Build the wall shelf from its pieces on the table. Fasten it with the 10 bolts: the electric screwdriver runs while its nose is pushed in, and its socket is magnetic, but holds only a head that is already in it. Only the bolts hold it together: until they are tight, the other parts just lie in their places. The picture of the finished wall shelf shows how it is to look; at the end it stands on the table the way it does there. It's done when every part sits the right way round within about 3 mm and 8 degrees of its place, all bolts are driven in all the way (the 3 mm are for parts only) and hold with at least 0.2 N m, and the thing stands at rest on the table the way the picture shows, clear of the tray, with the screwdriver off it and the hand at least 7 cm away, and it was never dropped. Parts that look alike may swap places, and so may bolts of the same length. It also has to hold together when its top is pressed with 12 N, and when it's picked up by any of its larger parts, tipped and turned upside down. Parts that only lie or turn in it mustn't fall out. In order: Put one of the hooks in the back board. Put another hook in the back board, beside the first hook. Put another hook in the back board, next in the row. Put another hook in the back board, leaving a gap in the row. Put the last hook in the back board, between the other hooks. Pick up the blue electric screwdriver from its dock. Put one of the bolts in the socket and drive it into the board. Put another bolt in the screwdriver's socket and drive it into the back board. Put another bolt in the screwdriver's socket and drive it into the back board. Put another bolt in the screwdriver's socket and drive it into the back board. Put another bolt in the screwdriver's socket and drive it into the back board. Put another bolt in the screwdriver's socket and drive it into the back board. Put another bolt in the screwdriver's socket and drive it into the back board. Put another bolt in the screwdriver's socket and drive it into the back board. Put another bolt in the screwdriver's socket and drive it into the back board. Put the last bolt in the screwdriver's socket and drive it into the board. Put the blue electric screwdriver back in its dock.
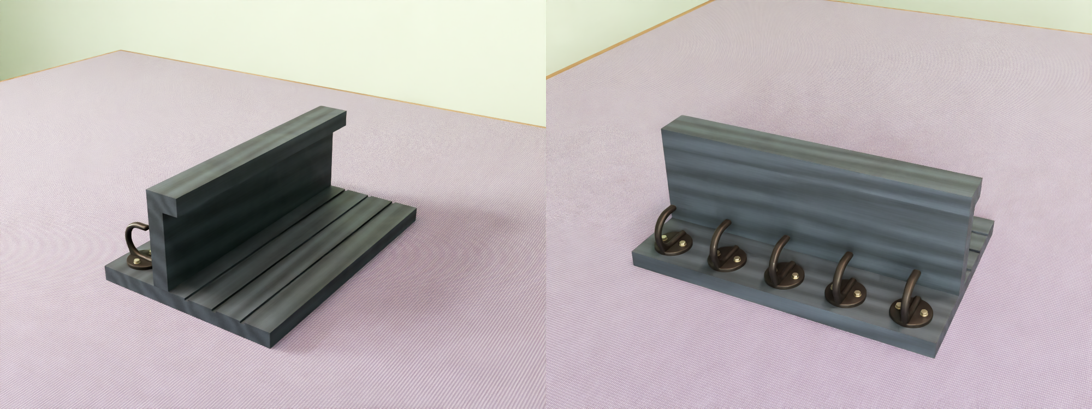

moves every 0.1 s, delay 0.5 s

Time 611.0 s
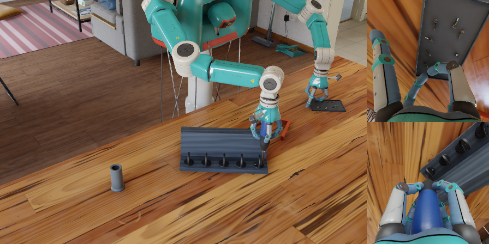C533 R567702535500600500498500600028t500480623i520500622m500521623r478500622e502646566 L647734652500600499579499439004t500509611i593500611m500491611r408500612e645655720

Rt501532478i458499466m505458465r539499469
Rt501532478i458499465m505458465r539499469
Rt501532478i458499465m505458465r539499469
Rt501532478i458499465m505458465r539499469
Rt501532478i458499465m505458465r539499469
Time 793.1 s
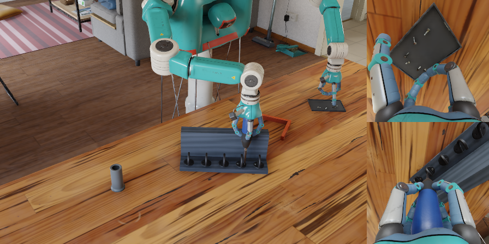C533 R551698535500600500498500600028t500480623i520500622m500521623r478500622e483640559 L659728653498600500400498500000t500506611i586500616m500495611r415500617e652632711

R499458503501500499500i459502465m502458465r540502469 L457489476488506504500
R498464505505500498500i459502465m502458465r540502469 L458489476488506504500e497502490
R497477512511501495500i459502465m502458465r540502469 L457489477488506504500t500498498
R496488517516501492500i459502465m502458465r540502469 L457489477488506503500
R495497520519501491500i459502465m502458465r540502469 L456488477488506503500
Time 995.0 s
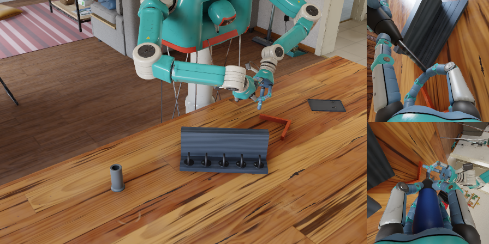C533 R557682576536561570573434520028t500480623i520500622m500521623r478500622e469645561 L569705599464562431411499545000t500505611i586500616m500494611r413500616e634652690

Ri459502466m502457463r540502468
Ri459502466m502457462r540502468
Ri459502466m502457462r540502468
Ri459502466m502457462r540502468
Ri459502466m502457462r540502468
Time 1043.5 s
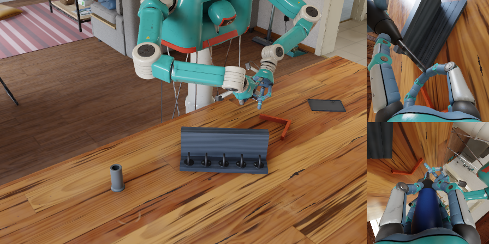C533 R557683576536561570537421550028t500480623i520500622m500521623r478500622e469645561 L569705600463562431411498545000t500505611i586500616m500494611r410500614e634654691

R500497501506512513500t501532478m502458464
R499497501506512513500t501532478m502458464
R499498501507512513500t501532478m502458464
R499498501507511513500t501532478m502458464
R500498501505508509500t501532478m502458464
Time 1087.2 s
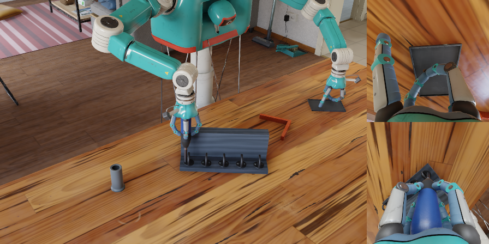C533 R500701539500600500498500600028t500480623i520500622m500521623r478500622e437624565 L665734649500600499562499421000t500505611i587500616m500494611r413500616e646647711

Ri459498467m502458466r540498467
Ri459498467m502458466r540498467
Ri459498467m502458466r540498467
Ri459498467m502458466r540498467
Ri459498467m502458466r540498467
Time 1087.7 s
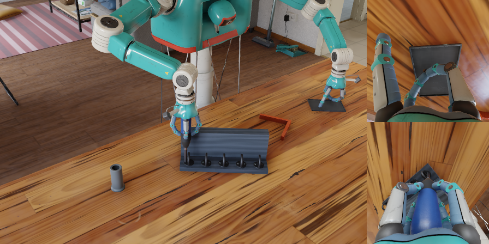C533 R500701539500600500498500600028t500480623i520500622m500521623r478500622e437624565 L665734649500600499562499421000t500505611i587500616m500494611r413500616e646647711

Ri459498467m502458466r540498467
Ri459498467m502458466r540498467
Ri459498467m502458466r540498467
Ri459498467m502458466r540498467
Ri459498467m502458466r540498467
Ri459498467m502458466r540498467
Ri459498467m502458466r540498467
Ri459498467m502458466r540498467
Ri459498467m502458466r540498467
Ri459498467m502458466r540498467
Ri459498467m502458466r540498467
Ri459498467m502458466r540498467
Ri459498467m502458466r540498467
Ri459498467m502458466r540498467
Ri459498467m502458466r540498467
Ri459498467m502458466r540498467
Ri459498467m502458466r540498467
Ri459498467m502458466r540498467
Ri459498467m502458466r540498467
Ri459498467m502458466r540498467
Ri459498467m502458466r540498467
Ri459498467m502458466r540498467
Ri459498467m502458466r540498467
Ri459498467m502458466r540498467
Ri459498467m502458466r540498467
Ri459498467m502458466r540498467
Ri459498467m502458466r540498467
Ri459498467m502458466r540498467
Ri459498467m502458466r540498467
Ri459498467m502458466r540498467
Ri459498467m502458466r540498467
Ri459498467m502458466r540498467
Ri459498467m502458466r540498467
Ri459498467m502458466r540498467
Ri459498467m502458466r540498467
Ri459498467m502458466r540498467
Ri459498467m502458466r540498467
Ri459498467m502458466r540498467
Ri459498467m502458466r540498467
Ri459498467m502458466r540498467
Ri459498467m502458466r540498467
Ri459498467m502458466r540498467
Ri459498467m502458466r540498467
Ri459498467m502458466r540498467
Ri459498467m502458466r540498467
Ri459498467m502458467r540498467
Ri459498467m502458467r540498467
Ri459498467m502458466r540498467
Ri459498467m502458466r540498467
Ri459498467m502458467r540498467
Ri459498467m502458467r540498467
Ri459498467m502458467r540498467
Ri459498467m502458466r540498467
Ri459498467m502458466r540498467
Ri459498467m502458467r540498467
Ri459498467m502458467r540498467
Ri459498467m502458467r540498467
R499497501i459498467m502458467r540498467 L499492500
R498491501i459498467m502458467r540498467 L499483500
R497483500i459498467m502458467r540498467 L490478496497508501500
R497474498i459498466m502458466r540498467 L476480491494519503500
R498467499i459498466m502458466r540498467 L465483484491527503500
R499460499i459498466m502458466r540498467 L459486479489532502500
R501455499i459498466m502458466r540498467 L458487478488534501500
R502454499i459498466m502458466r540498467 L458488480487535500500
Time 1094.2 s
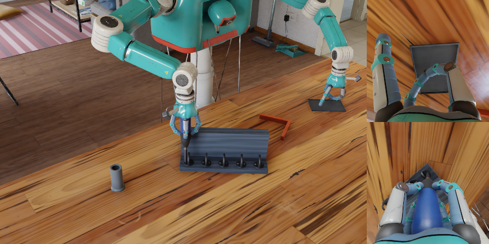C533 R499700539500600501498499600028t500480623i520500623m500521623r479500622e437623565 L665730649501600499561499421000t500505611i587500616m500494611r413500616e647645712

R506459502502500499500i459498466m502458466r540498467 L457488482485535499500
R511468506506500497500i459498466m502458466r540498467 L456488482485534497500
R519479509510501495500i459498466m502458466r540498467 L457489480485533496500
R528489512513501493500i459498466m502458466r540498467 L458490478484533495500
R534496515516501492500i459498466m502458466r540498467 L458490477483532493500
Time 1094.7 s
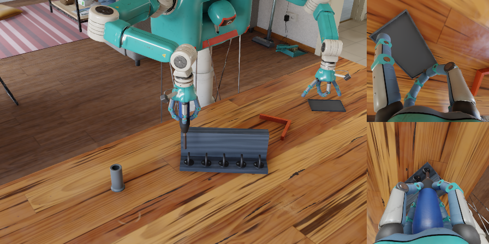C533 R499683538500600500498500600028t500480623i520500623m500521623r479500622e434614567 L646722639492598484515485402000t500505611i587500616m500494611r413500616e649642715

R537500517518501491500i459498466m502458466r540498467 L458489478482532492500
R538503518519502491500i459498466m502458466r540498467 L457489479482531490500
R539504519519502491500i459498466m502458466r540498467e526521492 L457488478481530489500
R539504520519501491500i459498466m502458466r540498467 L457488478480529488500
R539503520519501490500i459498466m502458466r540498467 L458489479480529487500
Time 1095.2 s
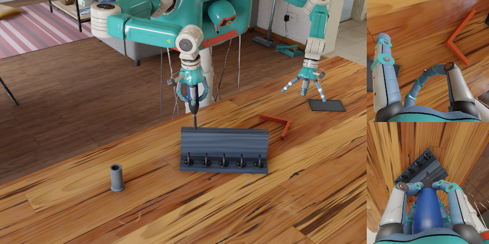C533 R508669541507599514499486599028t500480623i520500623m500521623r479500622e438613565 L622717628481592465453461421000t500505611i587500616m500494611r413500616e648644713

R538503519518501491500i459498466m502458466r540498467 L458490479479528486500
R536502518517501492500i459498466m502458466r540498467 L458489477479526485500e489506477
R531503518514501494500i459498466m502458466r540498467e523519499 L459490478479523484500
R526505518510501495500i459498466m502458466r540498467 L462490481480521484500
R520504519506501497500i459498466m502458466r540498467 L470491486484516488500
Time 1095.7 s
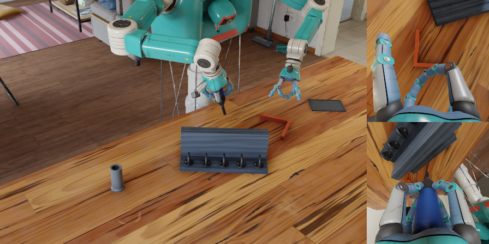C533 R530671552524585547496452588028t500480623i520500623m500521623r479500622e452625560 L598711615473581448413456478000t500505611i587500616m500494611r413500616e644647705

R514505520503500498500i459498466m502458466r540498467 L478493490489511491500
R509506517i459498466m502458466r540498467 L487497494494507494500
R506505514i459498466m502458466r540498467 L495498498
R504503510i459498465m502458466r540498467 L499498501499500500500
R502501507i459498465m502458465r540498467
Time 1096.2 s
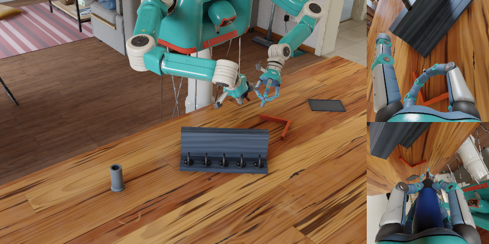C533 R549674562535564568489430571028t500480623i520500623m500521623r479500622e466638559 L576707603465567434407487535000t500505611i587500616m500494611r413500616e637651693

R501500505i459498465m502458465r540498467 L500498501
R500500503i459498466m502458466r540498467
R500500502i459498465m502458466r540498467
Ri459498465m502458465r540498467
Ri459498465m502458465r540498467
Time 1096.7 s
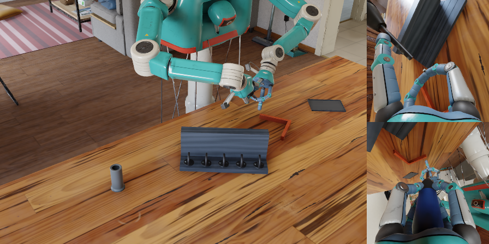C533 R554678570536561570488428569028t500480623i520500623m500521623r479500622e468642560 L570705599464562431411500547000t500505611i587500616m500494611r413500616e634653690

Ri459498465m502458465r540498467
Ri459498465m502458465r540498467
Ri459498465m502458465r540498467
Ri459498465m502458465r540498467
Ri459498465m502458465r540498467
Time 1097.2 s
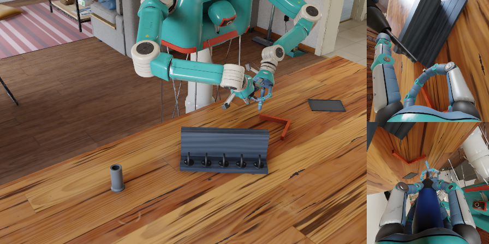C533 R555679571536562570488428569028t500480623i520500623m500521623r479500622e468643560 L570705599464562431411500546000t500505611i587500616m500494611r413500616e634653690

Ri459498465m502458465r540498467
Ri459498465m502458465r540498467
Ri459498465m502458465r540498467
R499497501i459498465m502458465r540498467
Ri459498465m502458465r540498467
Ri459498465m502458465r540498467
Ri459498465m502458465r540498467
Ri459498465m502458465r540498467
Ri459498465m502458465r540498467
Ri459498465m502458465r540498467
Ri459498465m502458465r540498467
Ri459498465m502458465r540498467
Ri459498465m502458465r540498467
Ri459498465m502458465r540498467
Ri459498465m502458465r540498467
Ri459498465m502458465r540498467
Ri459498465m502458465r540498467
Ri459498465m502458465r540498467
Ri459498465m502458465r540498467
Ri459498465m502458465r540498467
Ri459498465m502458465r540498467
Ri459498465m502458465r540498467
Ri459498465m502458465r540498467
Ri459498465m502458465r540498467
Ri459498465m502458465r540498467
Ri459498465m502458465r540498467
Ri459498465m502458465r540498467
Ri459498465m502458465r540498467
Ri459498465m502458465r540498467
Ri459498465m502458466r540498468
Ri459498465m502458466r540498468
Ri459498465m502458466r540498468
Ri459498465m502458465r540498467
Ri459498465m502458465r540498467
Ri459498465m502458466r540498468
R500498501i459498465m502458466r540498468
R501500502i459498465m502458466r540498468
R502502504501500501500i459498465m502458466r540497468
R502503506i459498465m502458466r540497468e503500500
R502502506500500500500i459498465m502458466r540497468
R501501504i459498465m502458466r540497468
R500501503i459498465m502458466r540497468 L499497501
R500500503i459498465m502458466r540497468
R500499503i459498465m502458466r540497468
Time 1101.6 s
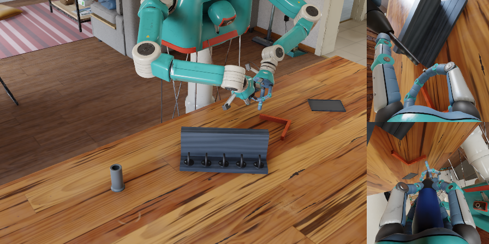C533 R556681573535561571489428568028t500480623i520500623m500521623r479500622e469643561 L570705599464562431411500546000t500505611i587500616m500494611r413500616e634653690

R500499503i459498465m502458466r540497468
R500500503i459498465m502458466r540497468
R500500503i459498465m502458466r540497468
R500499503501502502500i459498465m502458466r540497468
R500498502504506507500i459498465m502458466r540497468
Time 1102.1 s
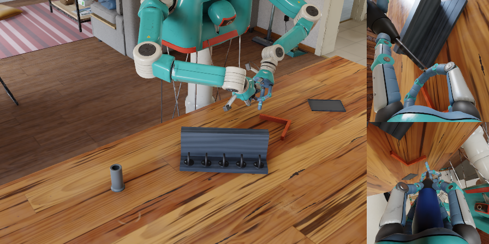C533 R556683574535561571489428568028t500480623i520500623m500521623r479500622e469644561 L570705599464562431411500546000t500505611i587500616m500494611r413500616e634652690

R500498501506510512500i459498465m502458466r540497468
R500497501506512513500i459498465m502458466r540497468
R499497501506512513500i459498465m502458466r540497468
R499497501507512514500i459498465m502458466r540497468 Lm500503498
R499497501507512514500i459498465m502458466r540497468
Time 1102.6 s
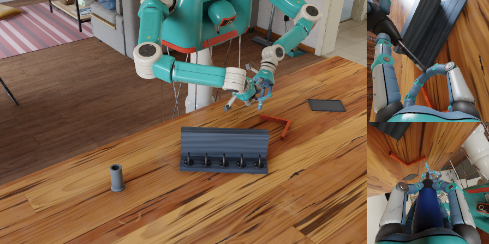C533 R557684575536561571492427567028t500480623i520500623m500521623r479500622e470645561 L570705599464562431411500546000t500505611i587500616m500494611r413500616e634652690

R499497501507512513500i459498465m502458466r540497468
R499497501507511513500i459498465m502458466r540497468e500493498
R499496501507511513500i459498465m502458466r540497468
R499496500507512513500i459498465m502458466r540497468
R499497501507512513500i459498465m502458466r540497468
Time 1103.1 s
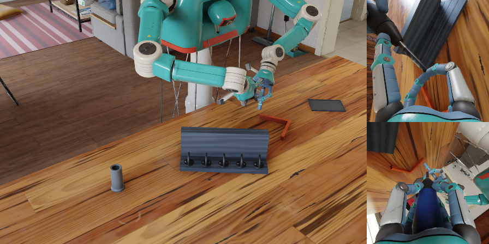C533 R557684576536561570526421556028t500480623i520500622m500521623r478500622e469643560 L570705599464562431411500546000t500505611i587500616m500494611r413500616e634652690

R499497501506511513500i459498465m502458466r540497468
R499497501506511513500i459498465m502458466r540497468
R500497501507512513500t501532478i459498465m502458466r540497468
R500497501507512513500i459498465m502458466r540497468
R499497501507512514500i459498465m502458466r540497468
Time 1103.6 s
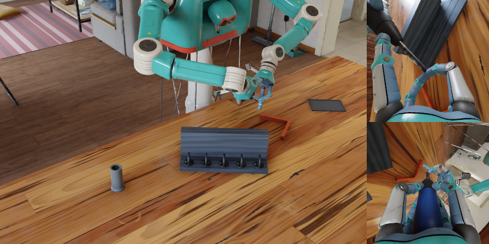C533 R557683576536561571556425536028t500480623i520500623m500521623r478500622e469640560 L570705599464562431411500546000t500505611i587500616m500494611r413500616e634652690

R499498501507511514500i459498465m502458466r540497468
R500498501506509511500i459498465m502458466r540497468e501494498
R500498501503505506500i459498465m502458466r540497468
Ri459498465m502458466r540497468
Ri459498465m502458466r540497468
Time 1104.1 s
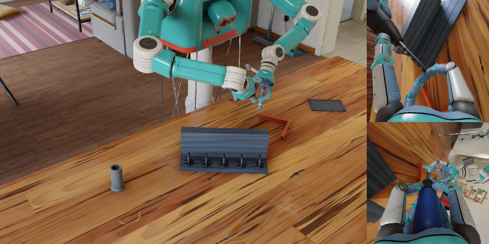C533 R557683576536561570579440511028t500480623i520500622m500521623r478500622e469638559 L570705599464562431411500546000t500505611i587500616m500494611r413500616e634652690

Ri459498465m502458466r540497468
R499498501i459498465m502458466r540497468
Ri459498465m502458466r540497468 Lt500498499
Ri459498465m502458466r540497468
Ri459498465m502458466r540497468
Ri459498465m502458466r540497468
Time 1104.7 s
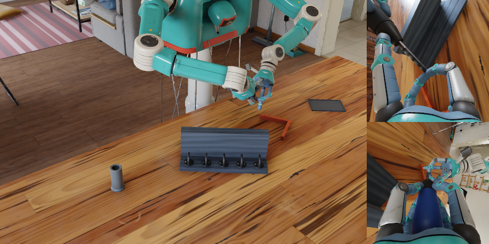C533 R557683576536561571587451498028t500480623i520500622m500521623r478500622e470636558 L570705599464562431411500546000t500505611i587500616m500494611r413500616e634653690

Ri459498465m502458466r540497468
Ri459498465m502458466r540497468
Ri459498465m502458466r540497468
Ri459498465m502458466r540497468
Ri459498465m502458466r540497468
Ri459498465m502458466r540497468
Ri459498465m502458466r540497468
Ri459498465m502458466r540497468
Ri459498465m502458466r540497468
Ri459498465m502458466r540497468
Ri459498465m502458466r540497468
Ri459498465m502458466r540497468
Ri459498465m502458466r540497468
Ri459498465m502458466r540497468
Ri459498465m502458466r540497468
Ri459498465m502458465r540497468
Ri459498465m502458465r540497468
Ri459498465m502458466r540497468
Ri459498465m502458466r540497468
Ri459498465m502458465r540497468
Ri459498465m502458465r540497468
Ri459498465m502458465r540497468
Ri459498465m502458466r540497468
Ri459498465m502458466r540497468
Ri459497465m502458465r540497468
Ri459497465m502458465r540497468
Ri459497465m502458465r540497468
Ri459497465m502458465r540497468
Ri459497465m502458465r540497468
Ri459497465m502458465r540497468
Ri459497465m502458465r540497468
Ri459497465m502458465r540497468
Ri459497465m502458465r540497468 L499499500t500499499m500502499
Ri459497465m502458465r540497468 Lt500500499m500501500
Ri459497465m502458465r540497468 Lt500502500m500498500
Ri459497465m502458465r540497468 Lt500503500m500497500
Ri459497465m502458465r540497468 Lt500504500m500495500
Ri459497465m502458465r540497468 Lt500506500i503500498m500494500r497500498
Ri459497465m502458465r540497468 Li506500496r494500496
Ri459497465m502458465r540497468 Lt500505501i507500494m500498500r493500495
Ri459497465m502458465r540497468 Lt500501500i506500495r494500495
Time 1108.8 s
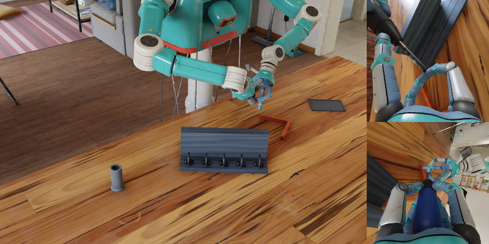C533 R557683576536561571587451499028t500480623i520500622m500521623r478500622e470636558 L570705599464562431411500546000t500506611i587500616m500494611r413500616e634653690

Ri459497465m502458465r540497468
R497495497i459497465m502458465r540497468 Lt500499500i503500497r498500498
R493490489i459497465m502458465r540497468 Lr497500497
R489488482i459497465m502458465r540497468
R487490478i459497465m502458465r540497468
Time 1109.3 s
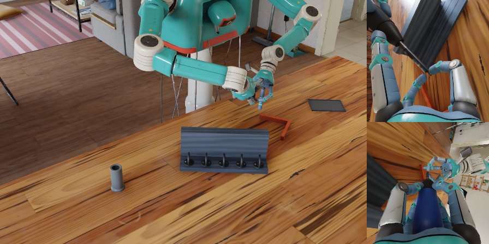C533 R557683576536561571587451499028t500480623i520500622m500521623r478500622e470636558 L570705599464562431411500546011t500513611i592500612m500488611r407500612e634653690

R484492475497498498500i459497465m502458465r540497468 L502495505
R477493472490494496500i459497465m502458465r540497468 L505490512
R470491473482487493500i459497465m502458465r540497468e484482499 L512488521503500499500
R465485477475480491500i459497465m502458465r540497468 L521490529507500497500
R463481480472475491500i459497465m502458465r540497468 L527494534510499496500
